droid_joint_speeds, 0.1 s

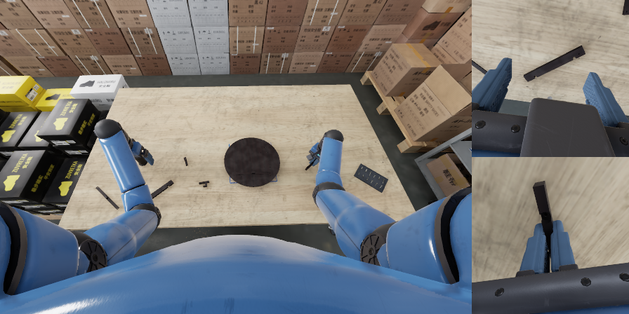R joints 25 27 55 0 -82 26, 546 -428 42, 1 0 -100, 77 63 1, 10. L joints 26 18 97 0 -115 -26, 485 416 195, 1 0 -100, 0 -100 0, 94. Torso joints 745. Base. Camera 97 -2 894, 50 -1 -87, -2 -100 0

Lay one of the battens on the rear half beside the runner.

[-0.08, -0.15, 0.58, -0.02, -0.45, -0.32, 1.00, 0.00, 0.00, 0.00, 0.00, 0.00, 0.00, 0.00, 0.000, 0.000, 0.000, 0.00]
